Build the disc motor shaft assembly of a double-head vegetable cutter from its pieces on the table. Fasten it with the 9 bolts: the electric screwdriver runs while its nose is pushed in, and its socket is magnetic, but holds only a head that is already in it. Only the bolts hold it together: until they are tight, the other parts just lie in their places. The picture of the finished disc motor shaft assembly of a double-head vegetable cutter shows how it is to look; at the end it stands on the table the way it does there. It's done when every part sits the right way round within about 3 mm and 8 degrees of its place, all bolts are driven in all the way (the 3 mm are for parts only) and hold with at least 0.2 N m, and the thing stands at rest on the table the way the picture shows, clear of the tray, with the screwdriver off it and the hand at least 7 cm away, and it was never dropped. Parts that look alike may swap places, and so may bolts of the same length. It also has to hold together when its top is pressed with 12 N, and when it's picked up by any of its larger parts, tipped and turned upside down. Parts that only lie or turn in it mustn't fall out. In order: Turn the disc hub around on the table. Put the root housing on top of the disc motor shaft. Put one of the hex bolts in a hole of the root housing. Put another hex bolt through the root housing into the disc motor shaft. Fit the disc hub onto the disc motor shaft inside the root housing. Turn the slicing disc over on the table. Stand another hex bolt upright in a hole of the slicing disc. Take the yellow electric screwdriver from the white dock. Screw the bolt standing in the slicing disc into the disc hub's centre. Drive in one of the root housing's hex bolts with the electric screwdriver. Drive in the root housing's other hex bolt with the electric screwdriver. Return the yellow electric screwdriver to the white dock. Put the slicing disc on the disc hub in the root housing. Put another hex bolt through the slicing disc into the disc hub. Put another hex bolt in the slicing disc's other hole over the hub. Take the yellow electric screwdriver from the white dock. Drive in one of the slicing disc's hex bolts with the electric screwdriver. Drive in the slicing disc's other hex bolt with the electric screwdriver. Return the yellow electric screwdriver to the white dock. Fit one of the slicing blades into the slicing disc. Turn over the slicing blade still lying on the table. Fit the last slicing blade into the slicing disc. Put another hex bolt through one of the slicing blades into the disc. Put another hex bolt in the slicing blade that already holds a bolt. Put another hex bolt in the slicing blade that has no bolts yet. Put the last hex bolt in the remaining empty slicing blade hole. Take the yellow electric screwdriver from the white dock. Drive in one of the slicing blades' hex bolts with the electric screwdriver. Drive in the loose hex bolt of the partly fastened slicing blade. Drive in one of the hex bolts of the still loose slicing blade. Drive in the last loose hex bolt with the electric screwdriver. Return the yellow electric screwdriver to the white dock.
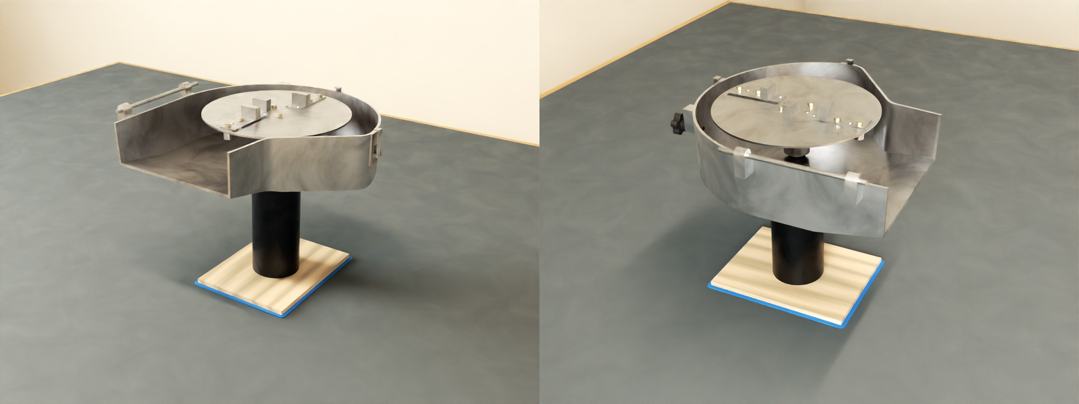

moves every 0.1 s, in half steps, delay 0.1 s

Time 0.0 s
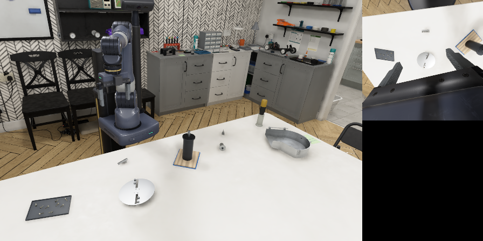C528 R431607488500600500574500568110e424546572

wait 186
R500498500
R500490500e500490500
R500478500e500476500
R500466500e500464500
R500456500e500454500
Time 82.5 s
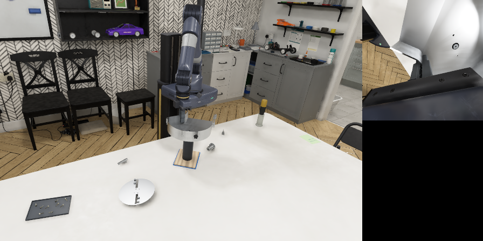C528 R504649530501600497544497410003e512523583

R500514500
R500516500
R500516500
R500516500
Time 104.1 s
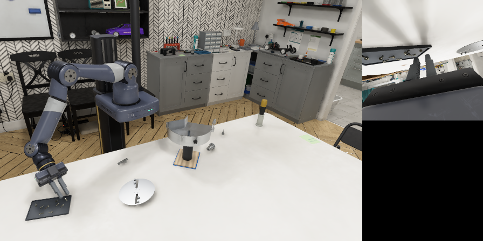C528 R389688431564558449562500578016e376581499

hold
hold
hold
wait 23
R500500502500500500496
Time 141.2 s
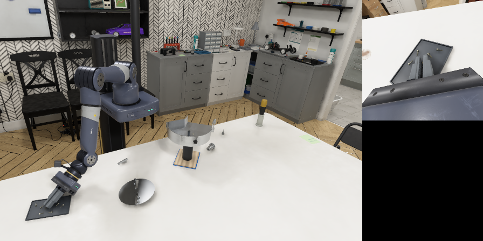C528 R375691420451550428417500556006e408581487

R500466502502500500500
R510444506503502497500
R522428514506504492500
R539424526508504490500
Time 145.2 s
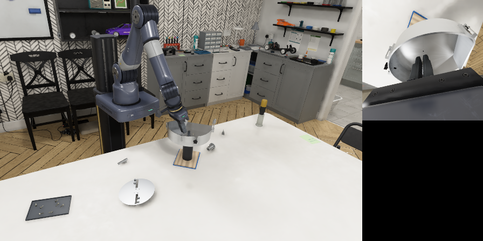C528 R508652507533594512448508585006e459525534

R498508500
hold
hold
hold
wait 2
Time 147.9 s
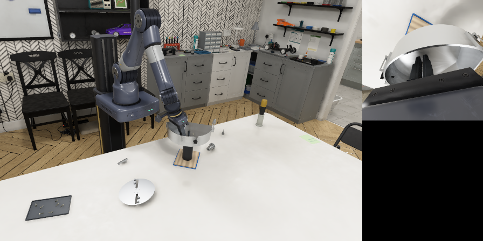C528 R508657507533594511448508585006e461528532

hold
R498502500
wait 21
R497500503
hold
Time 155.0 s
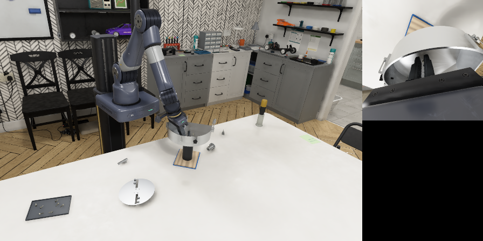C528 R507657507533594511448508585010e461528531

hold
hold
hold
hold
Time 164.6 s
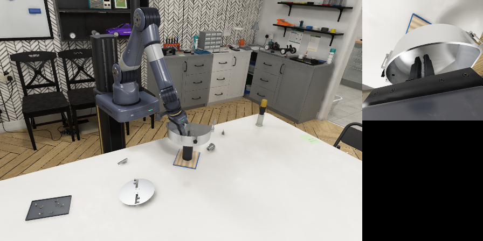C528 R507654507533594511448508585010e460526533

R503438505
R508456508498500502539
R527468521495498507500
R547474537492496512500
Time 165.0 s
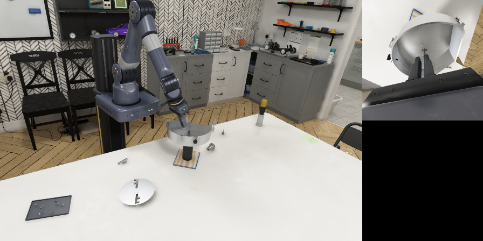C528 R508641508532594511448508585011e454520541

R560480550487496517500
R567486559484496520500
R571492560482494522500
R575496561481494527500
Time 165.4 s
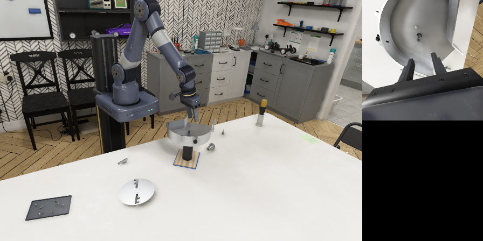C528 R521637518520598503444509583047e460519550

R572500557480494529500
R568504556478494530500
R568510556478494530500
R566516555478494532500
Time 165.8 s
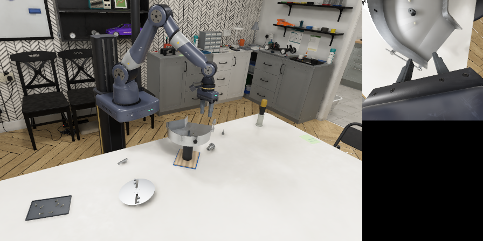C528 R537637531499599488438509578049e475525558

R560524550478494530500
R553532545479492527500
R540542532481494525500
R523550511484496520500
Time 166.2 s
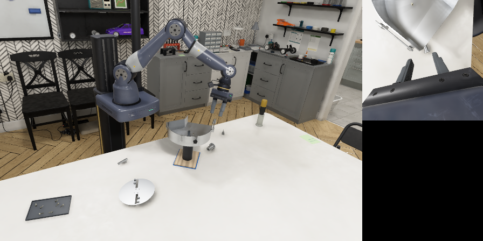C528 R551642543478593471433507574049e494541567

R505566495484494522500
R490578482483494524500
R483588479481494525500
R483590479481494525500
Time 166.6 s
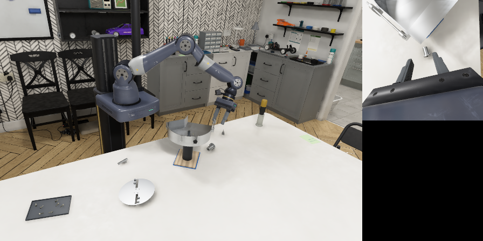C528 R554656543463583459429504571049e506559570

R484588483484494522500
R487588487487494517500
R492572492490496510500
R493558495494498508500
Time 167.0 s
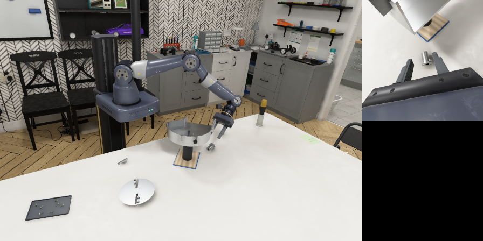C528 R551676539452570447426500567049e513581572

R495536497
hold
R498500500
hold
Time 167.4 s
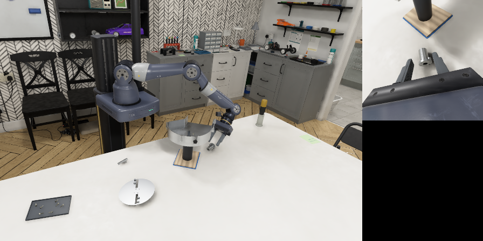C528 R550685538450567445425499567049e514591572

hold
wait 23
R498500500
R496508499
R494516499
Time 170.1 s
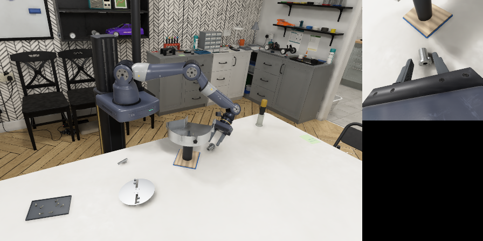C528 R550685538450567445425499567049e514591572

R496526499
R498526500
R496518499
hold
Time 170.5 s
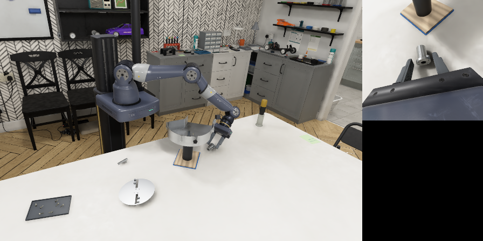C528 R550690538450567445425499567049e515595572

R496500499
R496498501500500500460
R498498500500500500460
R498498500500500500460
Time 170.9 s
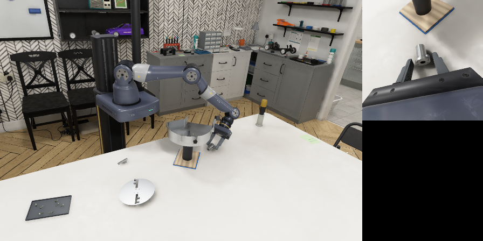C528 R550691538450567445425499567046e515596572

R498498500500500500463
hold
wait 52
R498492500
R498472500506500499500
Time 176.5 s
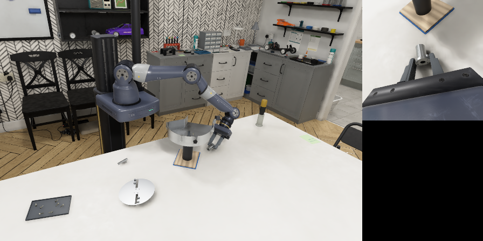C528 R550691538450567445425499567035e515596572

R501446504516500496500
R507424511529500491500
R511412520540500485500
R516410527547498479500
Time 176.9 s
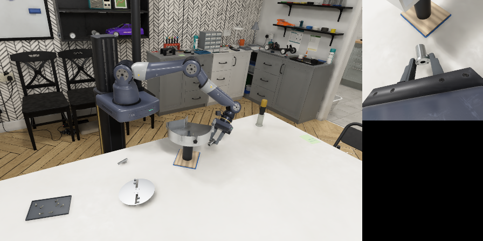C528 R550681539453575453425493566035e513582570

R520414532548496475500
R522418534549496471500
R517422531548496469500
R510418526545498465500
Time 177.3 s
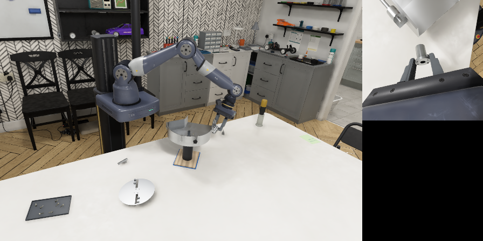C528 R555663546469593482421485560035e505558565

R500420516541502462500
R484422502540506460500
R468424487538512459500
R455432471532520458500
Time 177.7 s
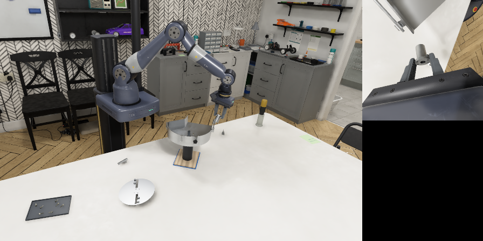C528 R555646549497599514418489556035e490538558

R444440459525526457500
R435448447517534457500
R431458440510540461500
R427470432503542467500
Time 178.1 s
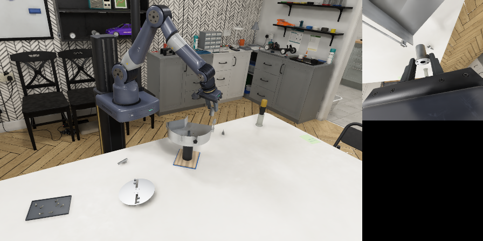C528 R544633541533590529429503570035e469523552

R426480428496542474500
R424488427492544481500
R427498430491542488500
R433514437493536495500
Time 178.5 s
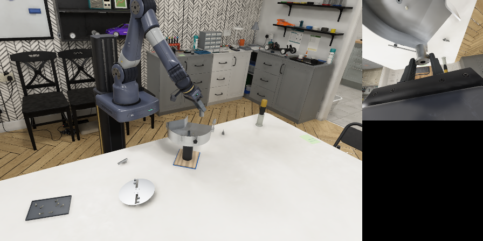C528 R528628525558580513457517589035e452515551

R445530449496528501500
R466542469499518504500
R480548486501510506500
R493546495
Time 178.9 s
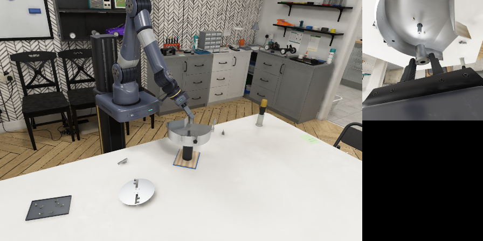C528 R516634514560580497477520595035e449516548

R498534500
R500518502
hold
hold
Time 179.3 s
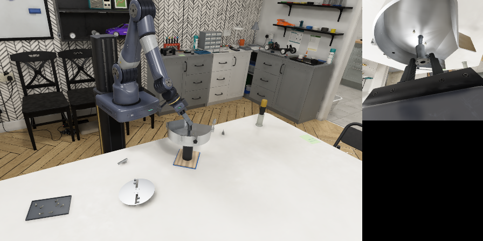C528 R515642514559581497479519596035e454519543

hold
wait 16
R498502500
R498504500
R498504500
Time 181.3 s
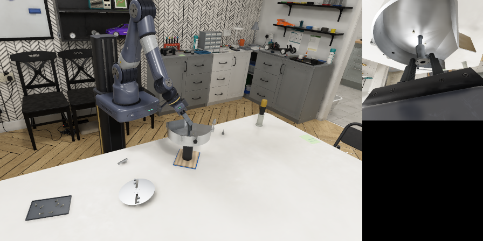C528 R515642514559581497479519596035e454519543

R500502500
R500502498
R499500496
R499500494
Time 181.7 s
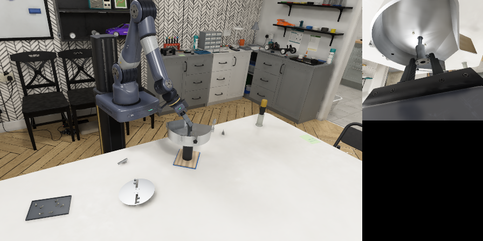C528 R515643514559581497479519596035e455520542

R499500494500500500500
R501500494502500500500
R503500493506500501500
R502500491513496503500
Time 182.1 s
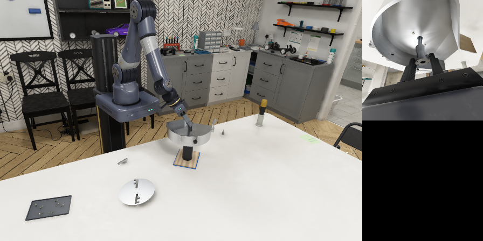C528 R515643514559581499478517596035e455520541

R502502491517498504500
R500502492519508504500
R501504494515510503500
R499504496506502501500
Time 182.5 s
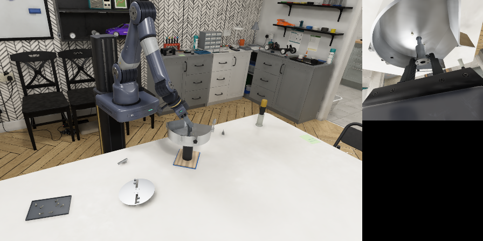C528 R515643513556582509479503598035e455521538

R500504498502496500500
hold
hold
hold
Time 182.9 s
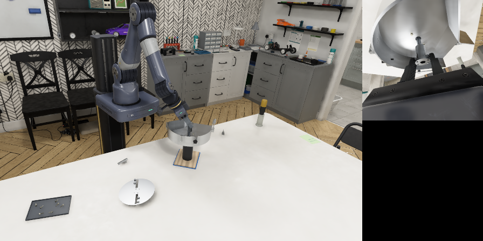C528 R515643512556582513478500598035e455522537

hold
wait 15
R498502500494502499500
R498498502483502498500
R497496507474500496500
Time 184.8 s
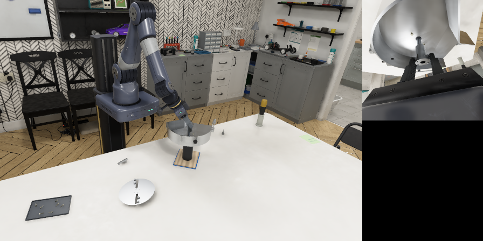C528 R515643512556582510479503598035e455522538

R496494509474500494500
R496496509481500496500
R497500505489500498500
R498502500
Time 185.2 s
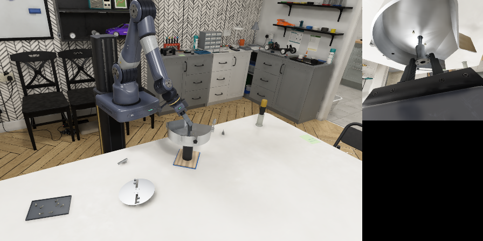C528 R515642514559581496479519596035e455519543

R497502497
R499500496
R502500498
R502500498500500500500
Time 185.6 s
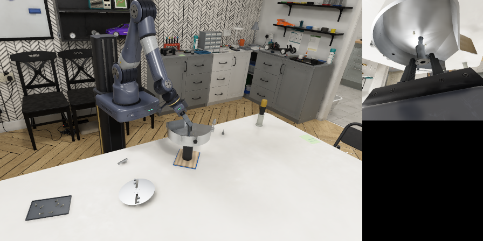C528 R515643514559581496479520596035e455520542

R499500496502500500500
R501498494506498501500
R503500493513490503500
R501500494517492504500
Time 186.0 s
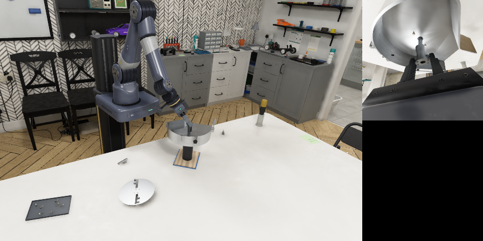C528 R515643513558582501477515596035e455520541

R501498494515504503500
R501498496511514502500
R501500496509518502500
R499500496508512500500
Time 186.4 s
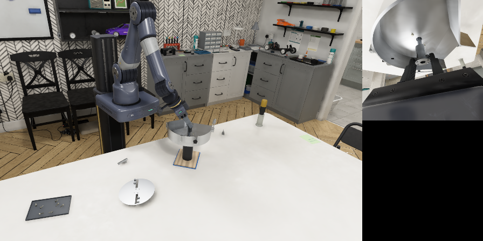C528 R515643512556583508481504598035e455521539

R500500498504498499500
R500500498502490500500
hold
R500498500498498498500
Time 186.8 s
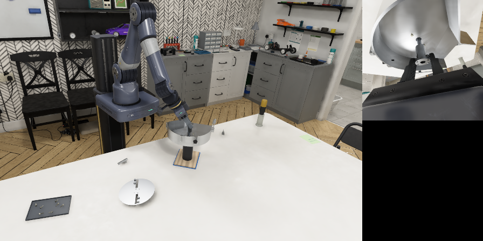C528 R515644512555583512479500598035e455522537

R500498500
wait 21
R500500498
R500506498
R500512500500500498500
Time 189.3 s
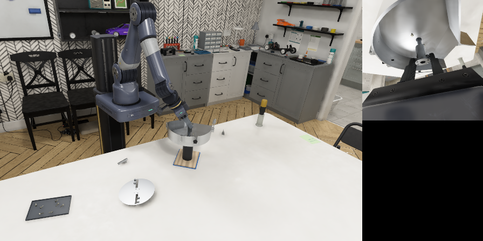C528 R515644512555583511479501598035e456522537

R500514500
R500514500500498498500
R500514498502498498500
R498512498
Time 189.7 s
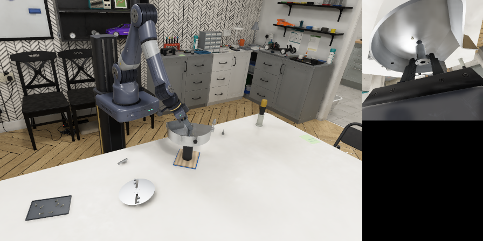C528 R515647512556582512479501598035e457524535

R498514498
R498516500
R498518500
hold
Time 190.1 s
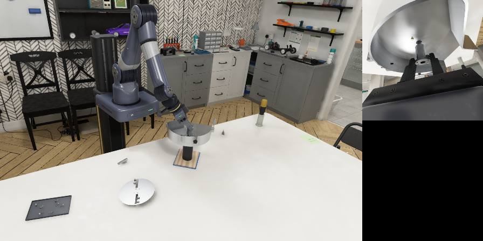C528 R515647512558581513478500598035e457524534

hold
hold
R498518498
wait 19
R498518498498502502500
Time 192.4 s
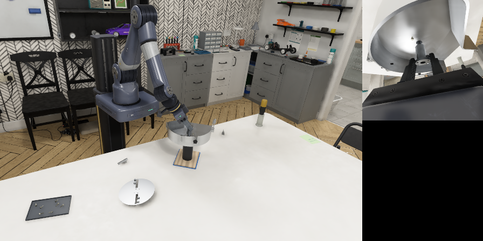C528 R515647512558581513478500598035e457524534

R498520498500504500500
R498520498500504498500
R498518498
R498518498
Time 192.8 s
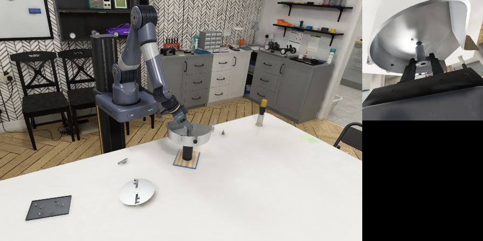C528 R515648512560579512480500598035e457525533

R498518498
R498516498
hold
R498514498
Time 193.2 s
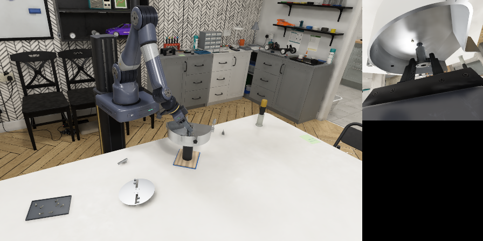C528 R515648512560579512480501598035e458526532

hold
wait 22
R498516498500502500500
R498520498502504498500
R498520498500502498500
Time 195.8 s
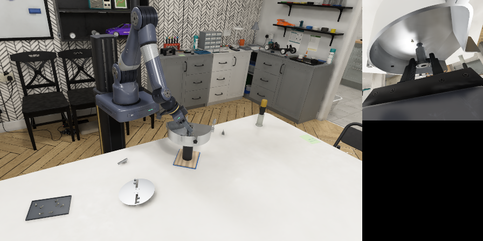C528 R515649512562578512481500598035e458526532

R496518499
R496518499
R496518499
hold
